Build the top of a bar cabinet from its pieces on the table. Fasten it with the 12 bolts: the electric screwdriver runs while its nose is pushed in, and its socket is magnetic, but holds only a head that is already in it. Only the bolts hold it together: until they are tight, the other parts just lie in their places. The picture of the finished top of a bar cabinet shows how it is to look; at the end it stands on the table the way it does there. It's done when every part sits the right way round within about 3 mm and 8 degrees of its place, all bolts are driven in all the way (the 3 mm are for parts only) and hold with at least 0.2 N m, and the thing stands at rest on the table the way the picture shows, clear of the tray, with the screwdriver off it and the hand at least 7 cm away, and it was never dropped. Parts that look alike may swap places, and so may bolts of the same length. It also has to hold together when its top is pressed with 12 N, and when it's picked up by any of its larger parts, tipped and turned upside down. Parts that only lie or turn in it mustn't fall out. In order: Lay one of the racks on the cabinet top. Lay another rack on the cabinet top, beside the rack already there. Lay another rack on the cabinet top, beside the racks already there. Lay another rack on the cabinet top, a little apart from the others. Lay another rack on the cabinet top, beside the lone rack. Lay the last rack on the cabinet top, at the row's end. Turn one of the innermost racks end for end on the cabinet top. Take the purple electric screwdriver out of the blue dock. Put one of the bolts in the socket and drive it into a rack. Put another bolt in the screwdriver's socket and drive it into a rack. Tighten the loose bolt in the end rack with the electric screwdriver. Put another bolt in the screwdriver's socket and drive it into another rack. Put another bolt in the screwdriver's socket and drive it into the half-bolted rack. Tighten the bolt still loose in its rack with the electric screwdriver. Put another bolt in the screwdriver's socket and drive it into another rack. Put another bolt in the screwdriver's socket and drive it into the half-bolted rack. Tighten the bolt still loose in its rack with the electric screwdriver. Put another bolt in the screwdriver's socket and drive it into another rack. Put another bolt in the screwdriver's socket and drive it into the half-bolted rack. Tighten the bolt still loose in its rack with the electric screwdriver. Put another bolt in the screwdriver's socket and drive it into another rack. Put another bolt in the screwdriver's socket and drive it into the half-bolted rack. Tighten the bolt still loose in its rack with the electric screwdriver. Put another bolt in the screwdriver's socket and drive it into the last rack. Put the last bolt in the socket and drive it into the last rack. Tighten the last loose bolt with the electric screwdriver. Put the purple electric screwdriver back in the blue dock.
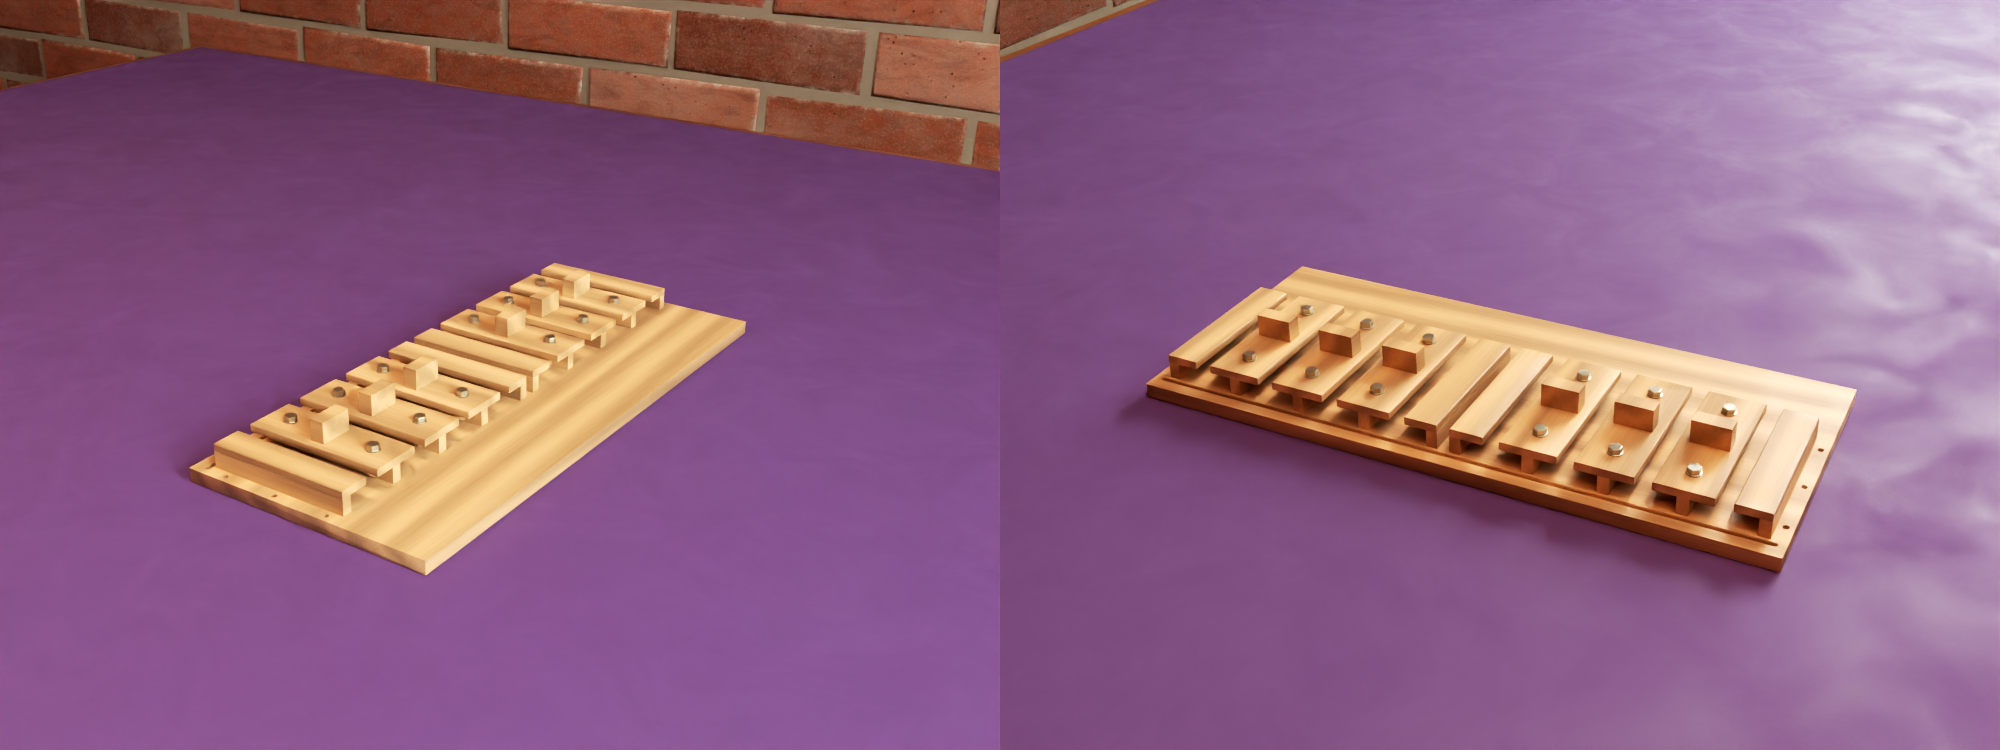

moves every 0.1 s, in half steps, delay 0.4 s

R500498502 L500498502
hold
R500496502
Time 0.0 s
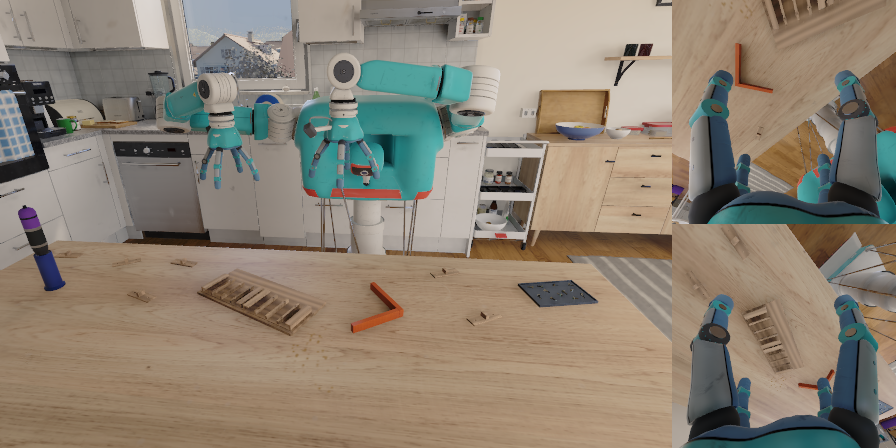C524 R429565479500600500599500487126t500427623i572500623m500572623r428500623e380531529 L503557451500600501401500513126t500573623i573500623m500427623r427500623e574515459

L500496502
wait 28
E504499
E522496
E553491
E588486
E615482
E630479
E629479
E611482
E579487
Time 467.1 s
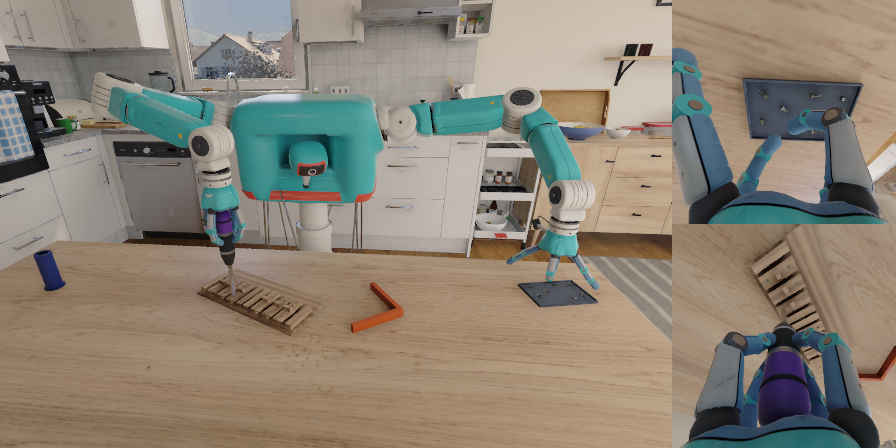C524 R435590439500600499595500470029t500479623i521500622m500521622r479500622e373515472 L629623443500600500561500579013t500513611i596500608m500487611r408500612e622530504

Ri470498481m502469480r531498480
Ri470498481m502469480r531498480
Ri470498481m502469480r531498480
Ri470498481m502469480r531498480
Ri470498481m502469480r531498480
Ri470498481m502469480r530498480
Ri470498481m502469480r530498480
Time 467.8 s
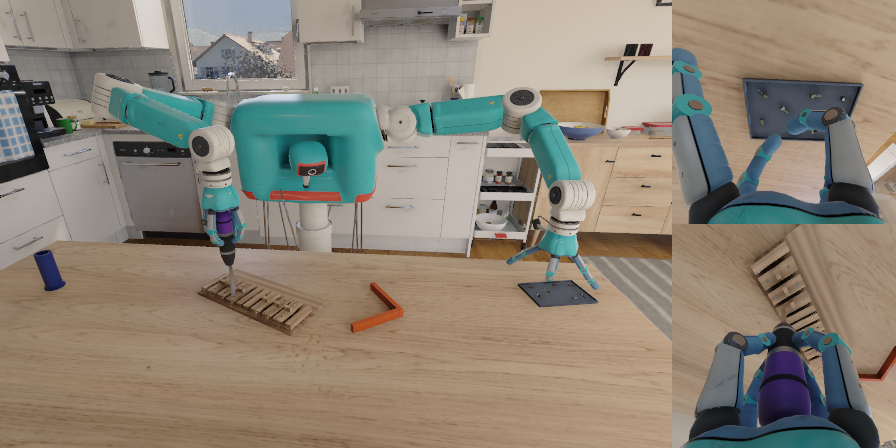C524 R435590439500600499595500470029t500479623i521500622m500521622r479500622e373516472 L629623443500600500561500579013t500513611i596500608m500487611r408500612e622530504

Ri470498481m502469480r530498480
Ri470498481m502469480r530498480
Ri470498481m502469480r530498480
Ri470498481m502469480r530498480
Ri470498481m502469480r530498480
Ri470498481m502469480r530498480
Ri470498481m502469481r530498481
Ri470498481m502469481r530498481
R499494502i470498481m502469481r530498481
R499492502i470498481m502469481r530498481
R499490502i470498481m502469481r530498481
Ri470498481m502469481r530498481
Ri470498481m502469481r530498481
R501496502i470498481m502469481r530498481
R501498502i470498481m502469481r530498481
Ri470498481m502469481r530498481
R499498502i470498481m502469481r530498481
R499498502i470498481m502469481r530498481
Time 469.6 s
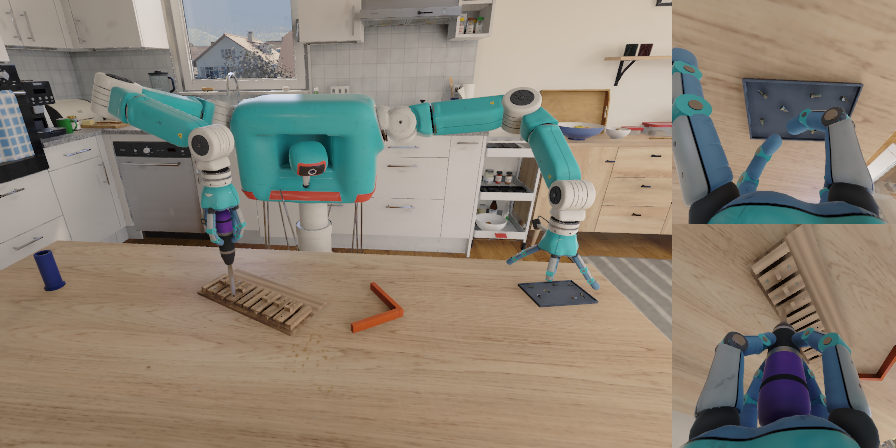C524 R435589439500600499595500470029t500479623i521500622m500521622r479500622e373515472 L629623443500600500561500579013t500513611i596500608m500487611r408500612e622530504

R500500500i470498481m502469481r530498481
R499496502i470498481m502469481r530498481
R499494502i470498481m502469481r530498481
Ri470498481m502469481r530498481
Ri470498481m502469481r530498481
Ri470498481m502469481r530498481
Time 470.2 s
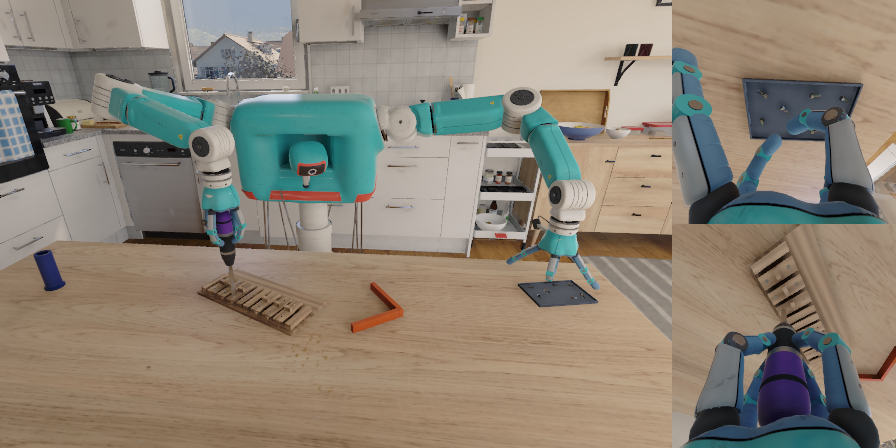C524 R435590439500600499595500470029t500479623i521500622m500521622r479500622e373516472 L629623443500600500561500579013t500513611i596500608m500487611r408500612e622530504

Ri470498481m502469481r530498481
Ri470498481m502469481r530498481
Ri470498481m502469481r530498481
Ri470498481m502469481r530498481
Ri470498481m502469481r530498481
Ri470498481m502469481r530498481
Ri470498481m502469481r530498481
Ri470498481m502469481r530498481
Ri470498481m502469481r530498481
Rt501523488i470498481m502469481r530498481
Ri470498481m502469481r530498481
Ri470498481m502469481r530498481
Ri470498481m502469481r530498481 L499500502
Ri470498481m502469481r530498481 L499504502
Ri470498480m502469480r530498480 L501512502500502500500
Ri470498481m502469480r530498481 L503522503
Ri470498481m502469480r530498481 L503528503500502500500
Ri470498481m502469481r530498481 L501530502500504500500
Rt501523487i470498481m502469481r530498481 L501526502
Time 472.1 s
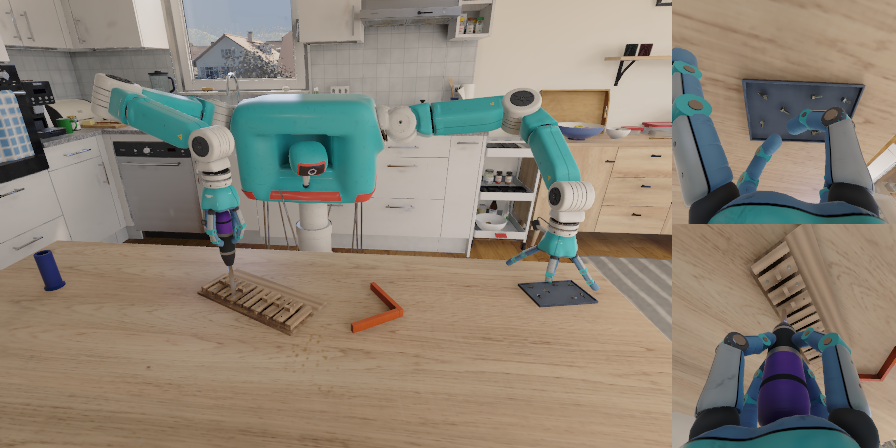C524 R435590439500600499595500470029t500479623i521500622m500521622r479500622e373516472 L629624443500600500561500579013t500513611i596500608m500487611r408500612e622531504

Ri470498481m502469481r530498481 L499520502
Ri470498481m502469481r530498481 L499514502
Ri470498481m502469481r530498481 L500510500
Ri470498481m502469481r530498481 L502508501
Ri470498481m503469481r530498481 L502504501
